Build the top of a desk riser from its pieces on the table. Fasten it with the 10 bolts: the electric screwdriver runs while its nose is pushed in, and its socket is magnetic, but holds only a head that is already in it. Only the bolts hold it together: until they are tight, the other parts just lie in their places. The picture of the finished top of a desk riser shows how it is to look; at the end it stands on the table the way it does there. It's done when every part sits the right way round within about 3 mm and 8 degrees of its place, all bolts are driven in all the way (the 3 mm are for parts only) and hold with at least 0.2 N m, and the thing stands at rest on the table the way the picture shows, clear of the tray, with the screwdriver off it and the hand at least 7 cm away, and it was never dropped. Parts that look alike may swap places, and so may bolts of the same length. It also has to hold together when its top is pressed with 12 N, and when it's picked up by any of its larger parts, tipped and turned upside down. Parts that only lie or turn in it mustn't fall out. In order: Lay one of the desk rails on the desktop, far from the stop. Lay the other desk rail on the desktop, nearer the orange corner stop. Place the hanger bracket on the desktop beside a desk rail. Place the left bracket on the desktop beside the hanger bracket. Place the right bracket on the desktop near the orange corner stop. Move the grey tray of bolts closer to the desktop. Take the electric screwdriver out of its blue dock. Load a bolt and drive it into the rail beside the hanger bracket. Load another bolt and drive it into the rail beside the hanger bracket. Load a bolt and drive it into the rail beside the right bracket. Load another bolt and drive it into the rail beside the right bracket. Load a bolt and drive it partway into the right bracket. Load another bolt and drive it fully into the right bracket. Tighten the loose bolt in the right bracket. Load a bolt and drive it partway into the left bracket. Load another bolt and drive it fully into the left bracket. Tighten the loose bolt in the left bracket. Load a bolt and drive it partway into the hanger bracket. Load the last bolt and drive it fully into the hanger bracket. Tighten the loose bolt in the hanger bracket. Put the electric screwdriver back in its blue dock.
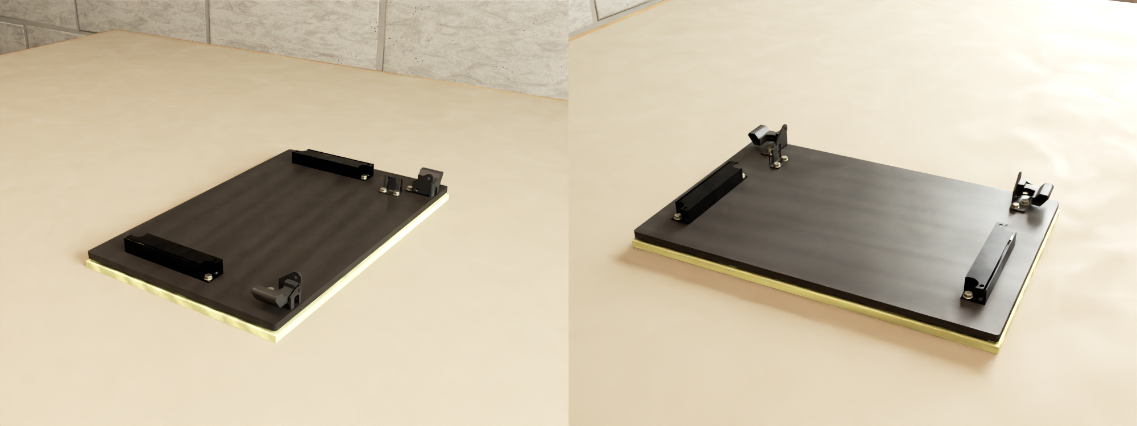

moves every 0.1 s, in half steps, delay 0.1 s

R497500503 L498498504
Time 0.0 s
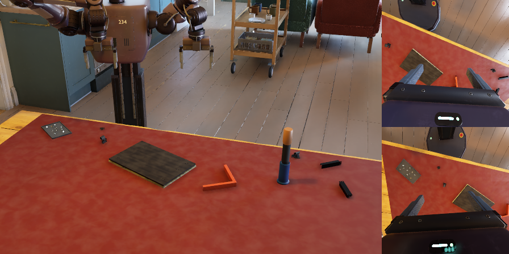C528 R402671715500600500600500500110e328592720 L504666701500600500600500499110e526586773

hold
hold
R499498502 L497498501
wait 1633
R497496503 L498496504
R497486503e500488500 L498486504e500486496
R498472504e501472498 L497470503e500470496
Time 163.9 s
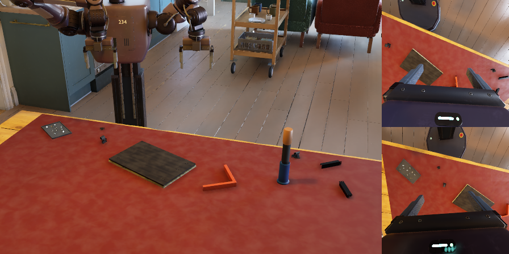C528 R402671715500600500600500499110e328592720 L504666701500600500600500499110e526586773

R499460502e501460498 L497458503e500456496
R497450503e501452498 L497450503e500448496
R497442503e501442498 L499442502e501440494
R499436502e502436496 L499436502e502434494
R499434502e501430492 L497432503e505428493
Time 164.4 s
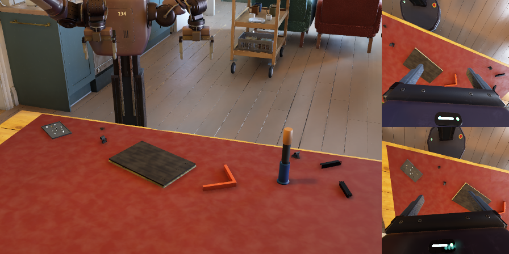C528 R402659715500600500600500500110e328581721 L504654701500600500600500499110e525575773

R497436503e500428489 L497434503e508424492
R497442503e500430485 L498440504e513424490
R497448503e500434480 L498448504e517428490
R497460503e499442478 L498458504e518436488
R497472503e499454478 L498472504e520448489
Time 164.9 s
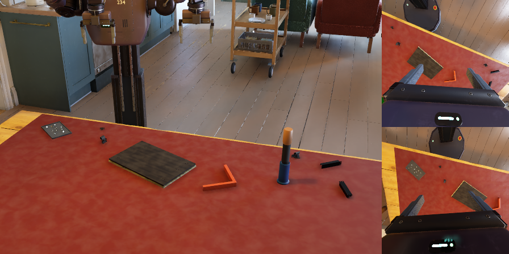C528 R402641715500600500600500500110e328564723 L504636701500600501600500499110e523558774

R497486501e500468480 L499486502e518464488
hold
hold
L496498505
hold
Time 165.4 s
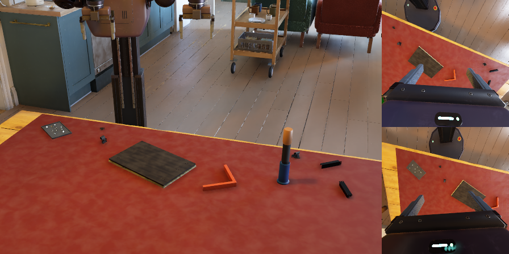C528 R402639715500600500600500500110e328560721 L505634701500600501600500499110e525554773

hold
R498498504
hold
hold
hold
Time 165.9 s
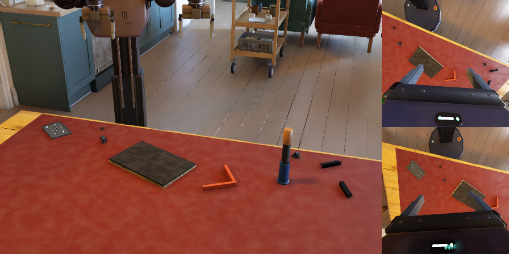C528 R402639715500600500600500500110e328560721 L504634701500600500600500499110e525554773

B501503499
B502508498
B503514496
B504519495
B505524494
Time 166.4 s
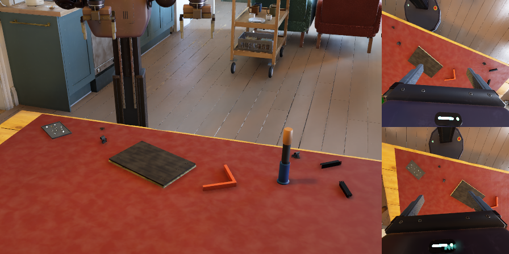C528 R404639714501600500600499499110e331560721 L506634700500600500600500498110e528554772

B506529492
B508533491
B509537490
B509541489
B510545488
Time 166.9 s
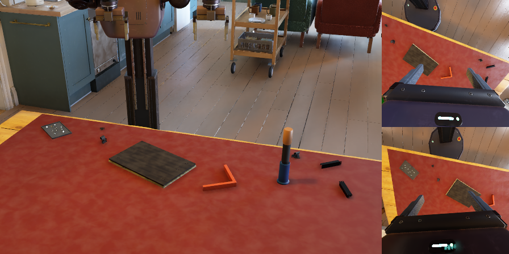C528 R419639711500600500600500496110e345560719 L520634693500600500600500495110e544554764

B511548487
B512551486
B513554485
B513556485
B513558484
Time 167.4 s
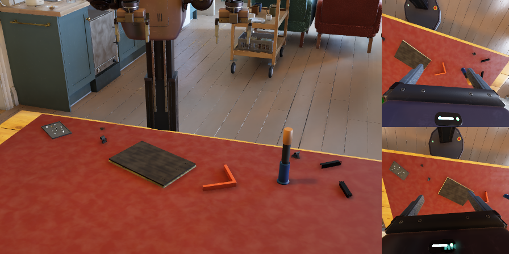C528 R442639704500600500600500491110e368560716 L542634681500600500600500490110e570554750

B514559484
B514560484
B514560484
B514560483
B515560483
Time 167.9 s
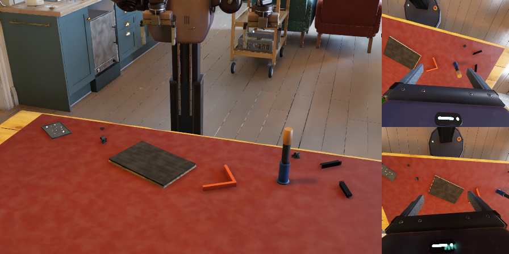C528 R469639694500600500599500484110e396560711 L568634664500600500599500484110e600554732

B514560484
B513558485
B513556485
B513554485
B512551486
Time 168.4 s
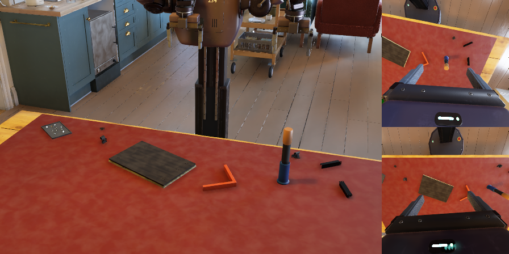C528 R496639682500600500598500478110e424560704 L592634647500600500598500478110e628554713

B511548487
B511545487
B510542488
B508538490
B507534491
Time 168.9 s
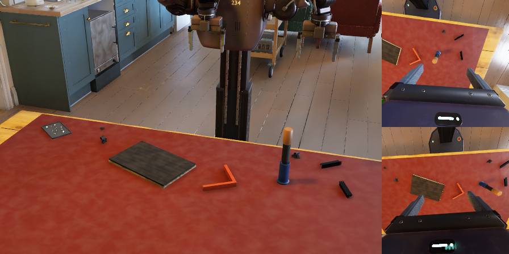C528 R516639671500600500596500473110e445560697 L611634631500600500596500473110e650554695

B507529492
B506524493
B504519495
B503514496
B502509498
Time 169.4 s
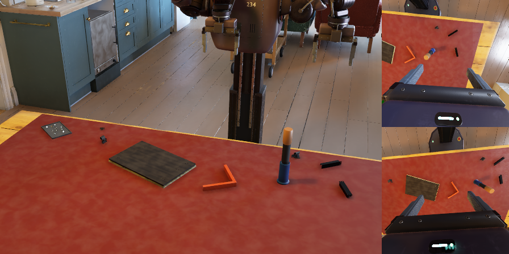C528 R528639665500600500596500471110e457560692 L621634622500600500595500470110e662554685

B501505499
hold
hold
hold
hold
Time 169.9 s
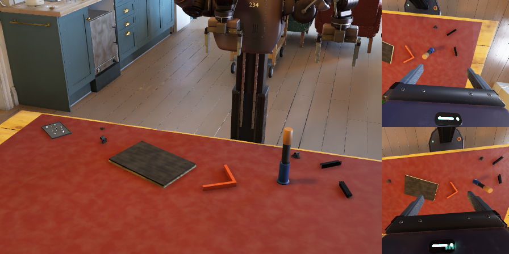C528 R529639664500600500595500470110e460560691 L623634621500600500595500470110e664554683

hold
hold
hold
hold
hold
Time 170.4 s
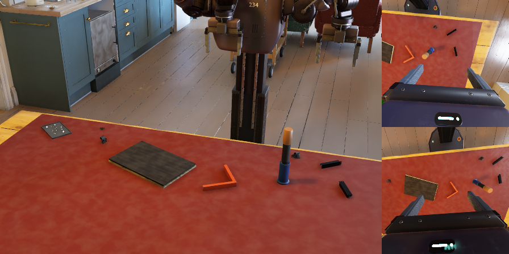C528 R530639664500600500595500470110e460560691 L623634620500600500595500470110e664554683

hold
hold
hold
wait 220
L502500501
L507502499499496502500
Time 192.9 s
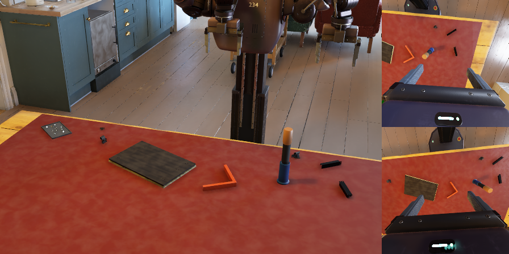C528 R529639664500600500595500470110e460560691 L623634620500600500595500470110e664554683

L513504495498492506500
L522508490495490507500
L530512487495488507500e517518507
L533518484494486508500
L536524483493484510500
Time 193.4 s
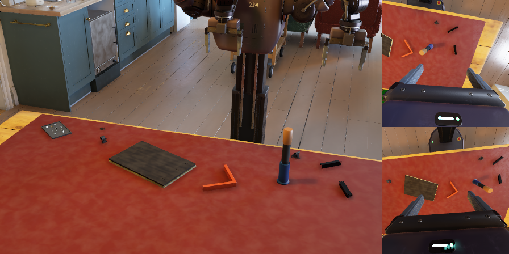C528 R530639664500600500595500470110e460560691 L629637617494600497597505478110e668558685

L540532483495482511500
L545540482495480511500
L545550482497478512500
L541560485497480512500e528552501
L536570487498480510500e528560497
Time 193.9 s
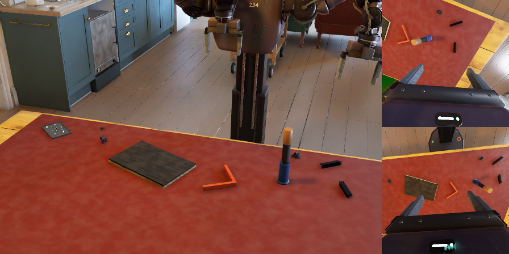C528 R530638664500600500595500470110e460560691 L641648611484598492599516496110e676569687

L530578491500482509500e526564491
L523586492501484507500e521566487
L515592496502486505500e518566484
L507598499505488504500e514566478
L498598499506490502500e508564471
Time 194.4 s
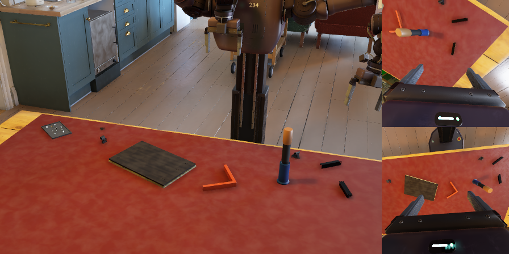C528 R530638664500600500595500470110e460560691 L648672608477597490596524512110e682586686

L492600503506494501500e503562468
L488596503505496498500
L484590506505498493500
L482582505506502492500
L484576506505504489500
